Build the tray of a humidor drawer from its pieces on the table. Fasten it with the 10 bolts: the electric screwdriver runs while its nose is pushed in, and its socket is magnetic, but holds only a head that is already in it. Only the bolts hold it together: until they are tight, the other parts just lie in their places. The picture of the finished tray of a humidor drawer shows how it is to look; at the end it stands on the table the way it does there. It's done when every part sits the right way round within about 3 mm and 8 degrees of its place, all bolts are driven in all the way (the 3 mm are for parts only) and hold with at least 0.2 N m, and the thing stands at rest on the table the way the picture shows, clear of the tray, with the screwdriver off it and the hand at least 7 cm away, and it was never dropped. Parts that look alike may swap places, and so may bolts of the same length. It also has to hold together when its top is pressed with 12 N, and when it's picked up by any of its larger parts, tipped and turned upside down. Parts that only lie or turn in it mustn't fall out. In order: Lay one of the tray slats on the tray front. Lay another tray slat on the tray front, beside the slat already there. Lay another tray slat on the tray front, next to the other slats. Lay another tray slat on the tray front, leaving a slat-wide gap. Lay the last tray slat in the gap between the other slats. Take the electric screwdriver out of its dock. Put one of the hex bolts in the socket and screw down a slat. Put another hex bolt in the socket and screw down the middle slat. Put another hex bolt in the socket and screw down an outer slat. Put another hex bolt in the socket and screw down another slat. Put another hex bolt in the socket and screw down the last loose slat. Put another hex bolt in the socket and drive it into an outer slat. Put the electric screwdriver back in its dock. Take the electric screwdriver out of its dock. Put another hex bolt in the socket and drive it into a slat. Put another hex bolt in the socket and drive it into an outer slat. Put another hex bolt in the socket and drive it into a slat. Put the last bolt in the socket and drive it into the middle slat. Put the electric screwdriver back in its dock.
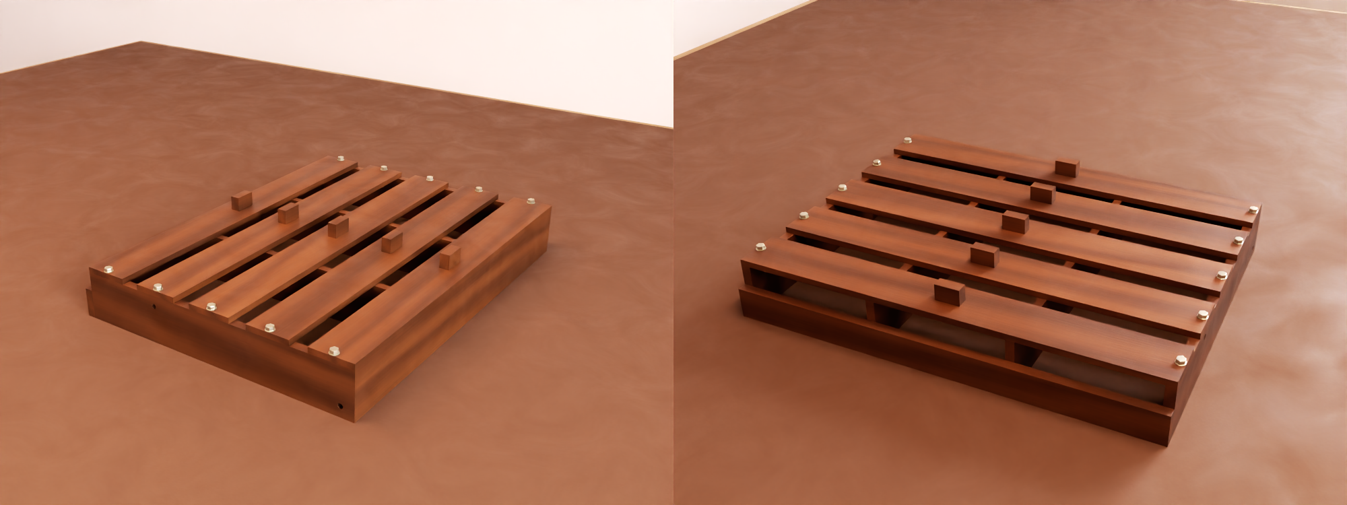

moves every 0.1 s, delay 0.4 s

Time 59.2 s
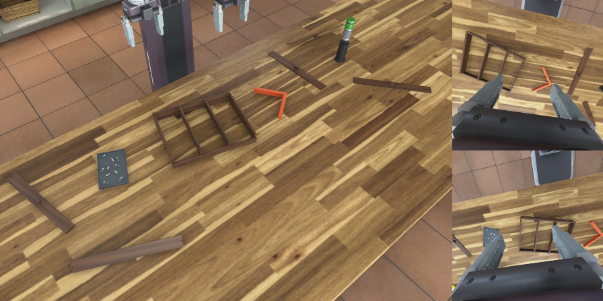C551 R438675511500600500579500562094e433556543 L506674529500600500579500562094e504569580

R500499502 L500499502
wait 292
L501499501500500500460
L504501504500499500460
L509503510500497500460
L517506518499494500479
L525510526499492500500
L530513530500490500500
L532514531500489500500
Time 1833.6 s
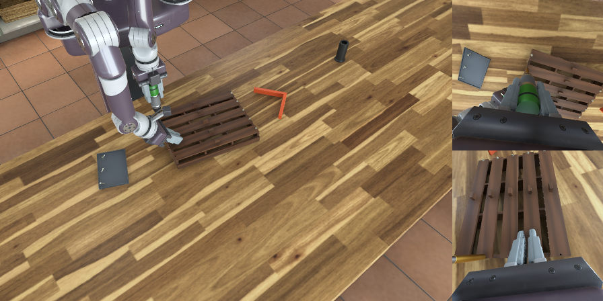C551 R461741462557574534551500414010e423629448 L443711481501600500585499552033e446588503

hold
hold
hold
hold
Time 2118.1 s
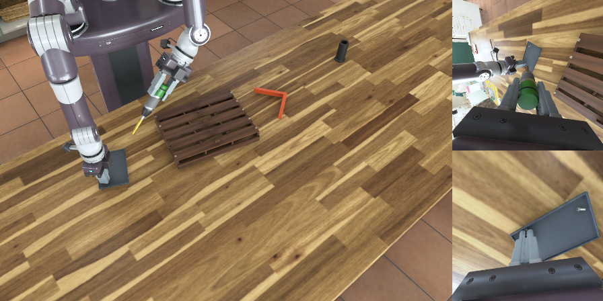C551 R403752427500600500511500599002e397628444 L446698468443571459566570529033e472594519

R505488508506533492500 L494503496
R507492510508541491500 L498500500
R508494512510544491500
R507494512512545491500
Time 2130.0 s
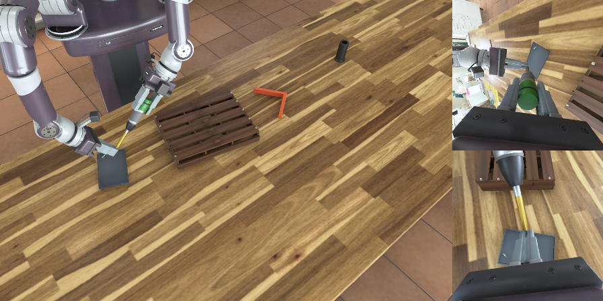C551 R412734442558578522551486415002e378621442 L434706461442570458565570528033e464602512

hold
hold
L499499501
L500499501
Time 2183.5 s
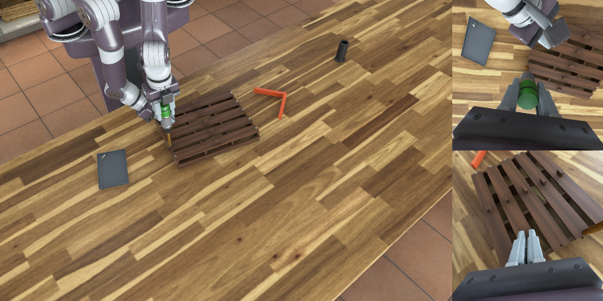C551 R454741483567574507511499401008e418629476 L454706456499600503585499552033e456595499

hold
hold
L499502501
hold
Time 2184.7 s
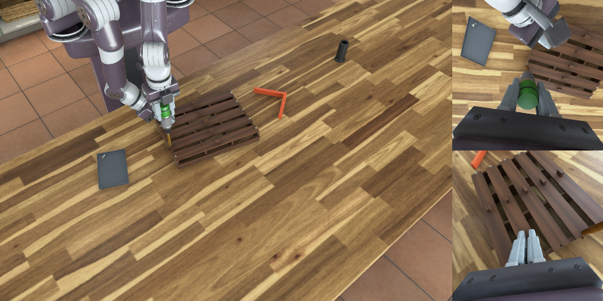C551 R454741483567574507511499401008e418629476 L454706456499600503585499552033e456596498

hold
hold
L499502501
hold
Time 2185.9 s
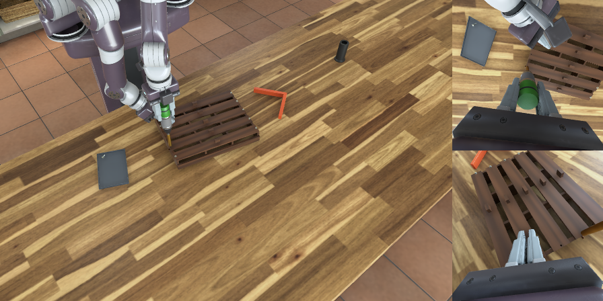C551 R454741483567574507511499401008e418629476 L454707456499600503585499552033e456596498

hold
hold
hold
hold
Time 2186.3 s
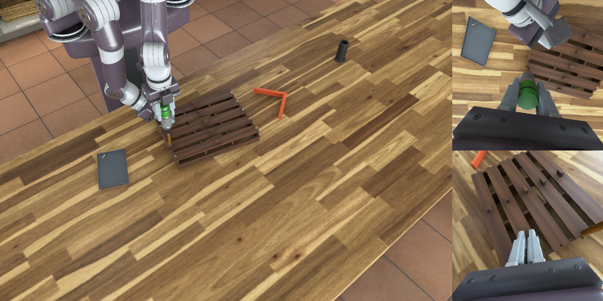C551 R454741483567574507511499401008e418629476 L454707456499600503585499552033e456596498

hold
hold
hold
hold
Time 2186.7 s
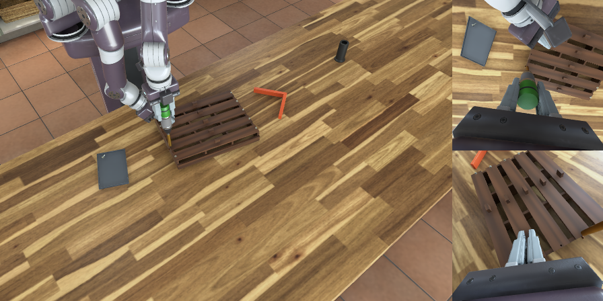C551 R454741483567574507511499401008e418629476 L454707456499600503585499552033e456596498

hold
hold
hold
hold
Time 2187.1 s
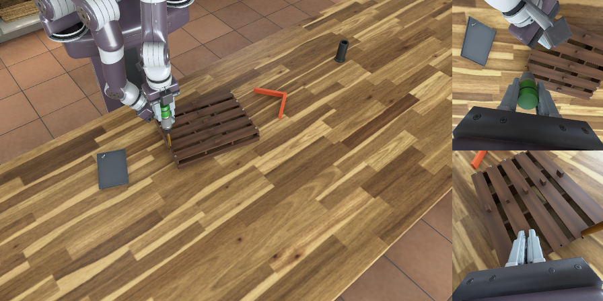C551 R454741483567574507511499401008e418629476 L454707456499600503585499552033e456596498

hold
hold
hold
hold
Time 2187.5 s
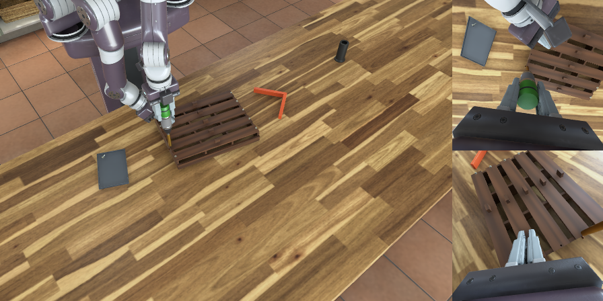C551 R454741483567574507511499401008e418629476 L454707456499600503585499552033e456596498

L500502502
L500503502
L501503501
hold
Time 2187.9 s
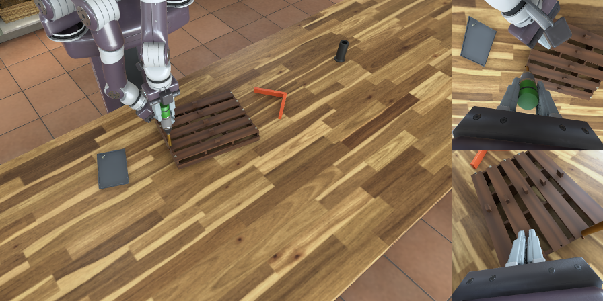C551 R454741483567574507511499401008e418629476 L454707456499600503585499552033e456596498

hold
hold
hold
hold
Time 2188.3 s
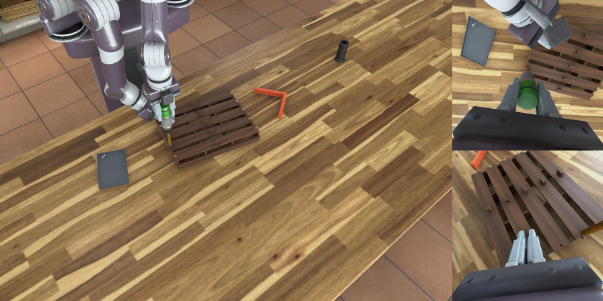C551 R454741483567574507511499401008e418629476 L454707456498600503585500552033e456596498

hold
L500503501
hold
hold
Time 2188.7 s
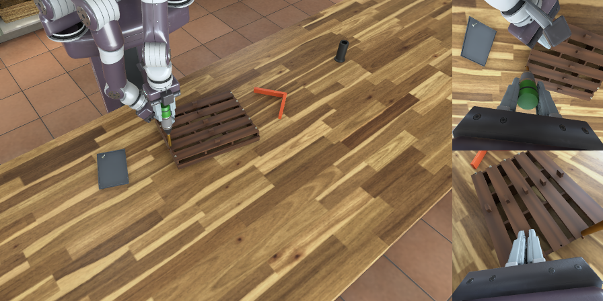C551 R454741483567574507511499401008e418629476 L454707456498600503585500552033e457596498

hold
hold
hold
hold
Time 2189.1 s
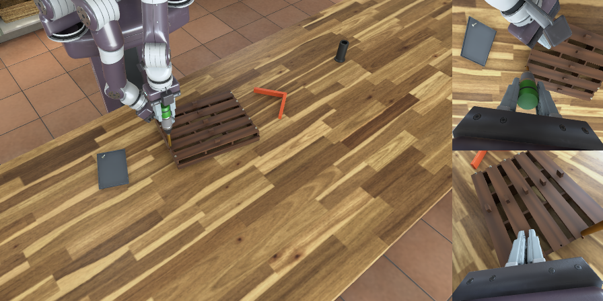C551 R454741483567574507511499401008e418629476 L455707456498600503585500552033e457596498

hold
hold
hold
L500503501
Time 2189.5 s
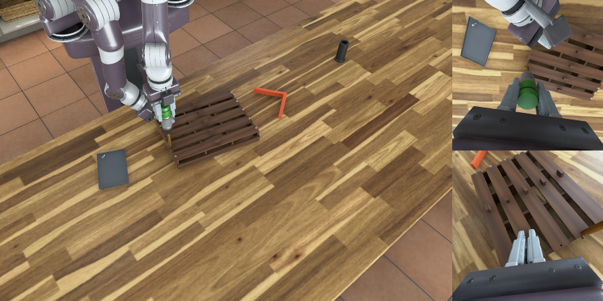C551 R454741483567574507511499401008e418629476 L455707456498600503585500552033e457596498

hold
hold
hold
hold
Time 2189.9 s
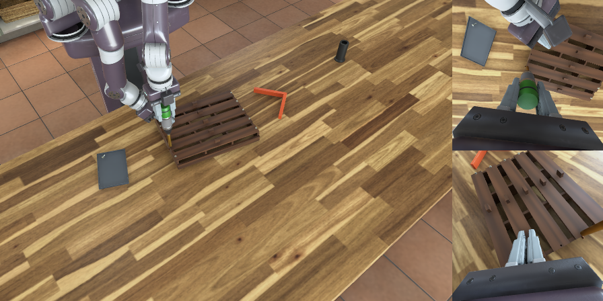C551 R454741483567574507511499401008e418629476 L455707456498600503585500552033e457596498

hold
hold
hold
L500503501
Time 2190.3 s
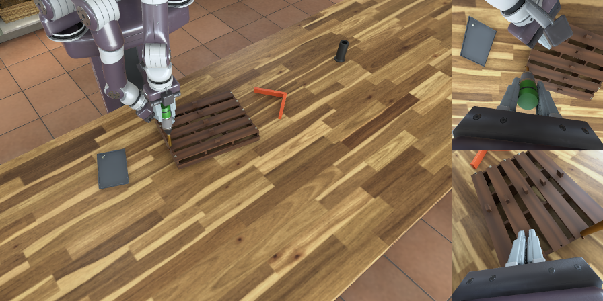C551 R454741483567574507511499401008e418629476 L454708456498600503585500552033e457596498

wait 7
L500502501
L500499501
L500496500
L500494500
L500493501
L499491501
L499493502
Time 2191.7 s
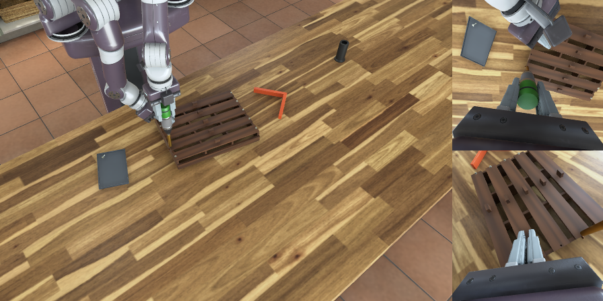C551 R454741483567574507511499401008e418629476 L454707456498600503585500552033e457596498

L500494500
L501495500
hold
hold
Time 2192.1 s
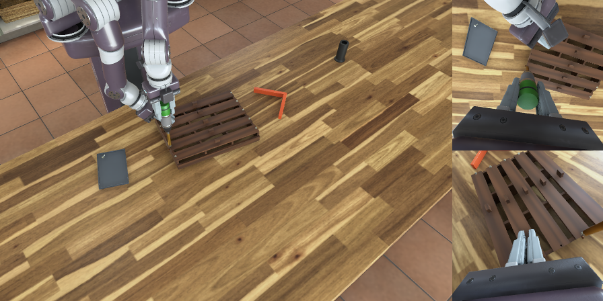C551 R454741483567574507511499401008e418629476 L454705456498600503585500552033e456595499

hold
hold
hold
hold
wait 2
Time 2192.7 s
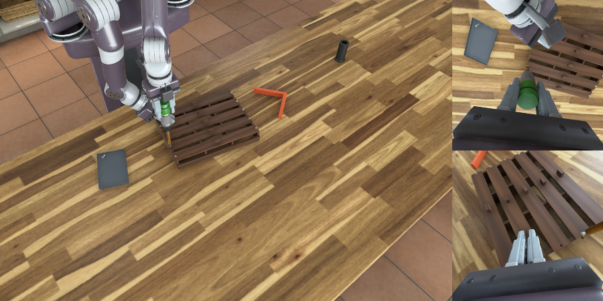C551 R454741483567574507511499401008e418629476 L454704456498600503585500552033e457594500

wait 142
Re498501504 L500496501
R500500502 L501492502
R500496502e497496506 L501486502
R500490502 L500479501
R497485500501501502500 L499479501
R490485496502503504500 L499486501
R480489490503505507492 L499492501
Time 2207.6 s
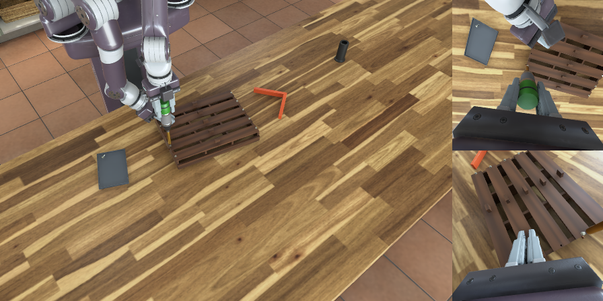C551 R454741483567574507511499401008e417629477 L455702456498600503585500552033e457593501

R467495484504507511500 L499496501498501501500
R459499480505509514500 L498497504496501504500
R455502479505510516500 L496497509494501509500
R455503480504511517500 L496496513491501513500
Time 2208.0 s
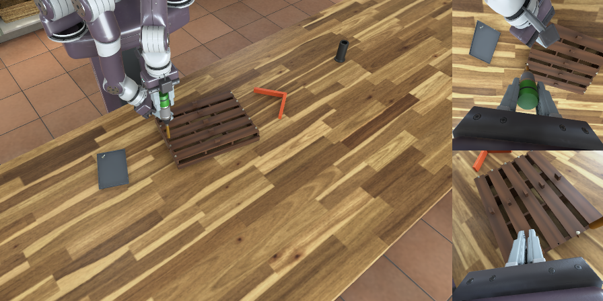C551 R452736482565576507509501400008e415623478 L455695456498600503585500552033e457589504

R455504481504511517500 L497497514489501514500
R455503481503511517500 L497498515488501515500
R456503480502512517500 L496500514488502515500
R457502479502513517500 L496502514488502515500
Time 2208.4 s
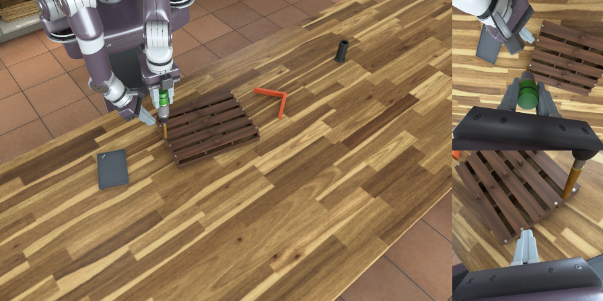C551 R436735474550586505496508400000e407616470 L453694458491600497586509551033e458586507

R456501479501512517500 L496503513488501515500
R456502480500512517500 L495503513487501515500
R459504483500511515500 L494504513487501514500
R466507487499509512500 L494505511489501512500
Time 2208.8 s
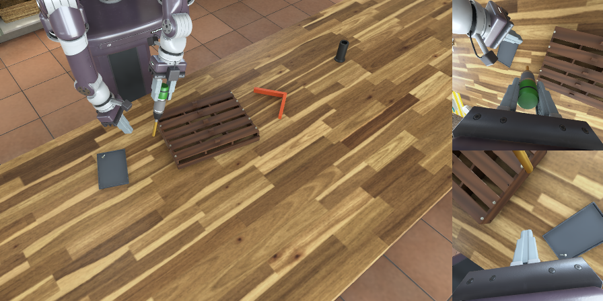C551 R417736465530595503477510403000e399612465 L452694463470593480582536545033e464584514

R478513492499506509500 L495504507492501509500
R489516496499503505500 L497502504495501506500
R496514499
R499509500
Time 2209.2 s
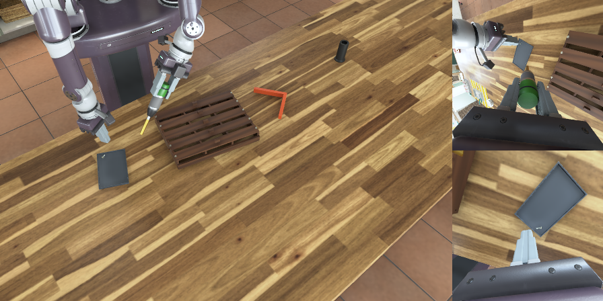C551 R399738456508600501459504409000e393611461 L449696468451579464572560534033e470589520

R499504501
hold
hold
hold
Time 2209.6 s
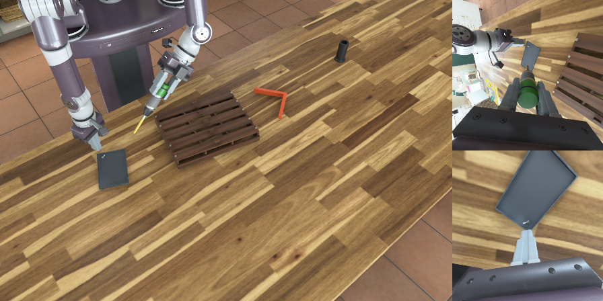C551 R393744454501600500454500411000e391617462 L448698470443571458566569528033e472594520

hold
hold
hold
hold
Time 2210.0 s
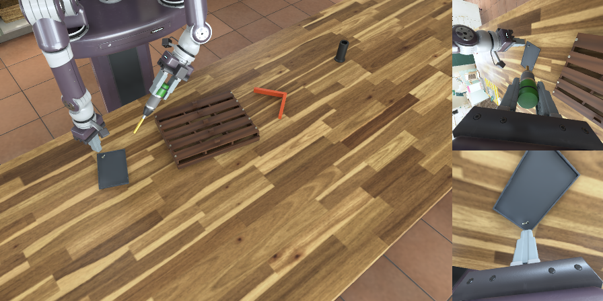C551 R393745454500600500454500411000e390619462 L448698470443571459566569528033e472594520

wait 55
R500500501
R500503500
R499506499
R498509499
R497511500
R498510500500501501500
R500507500
R501504500500500500500
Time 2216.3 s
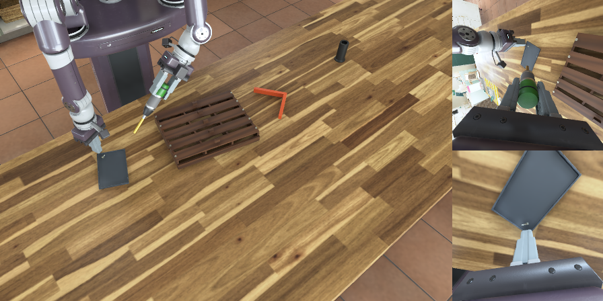C551 R393747453500600500454500411000e390620462 L448698470443571458566569528033e472594520

R502501500
R504500499
R506499499
R505499499
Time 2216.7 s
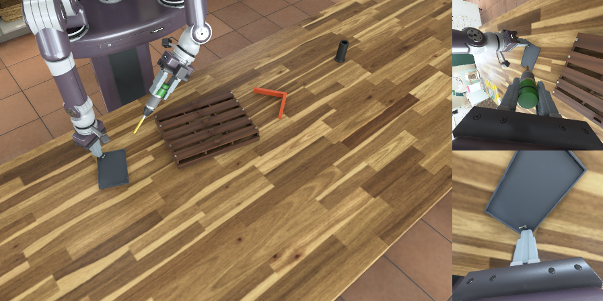C551 R392751453499600500453500412000e390625461 L448698470443571459566569528033e472594520

R503500499
hold
hold
hold
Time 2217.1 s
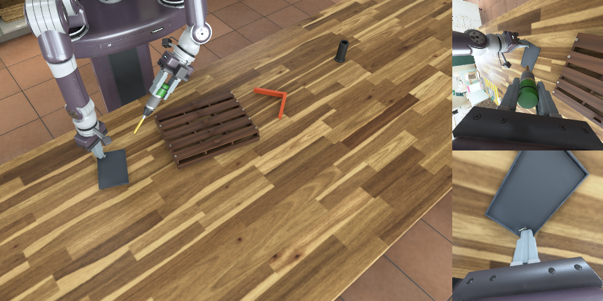C551 R394752452500600500453500412000e392625460 L448698470443571459566569528033e472594520

hold
hold
hold
hold
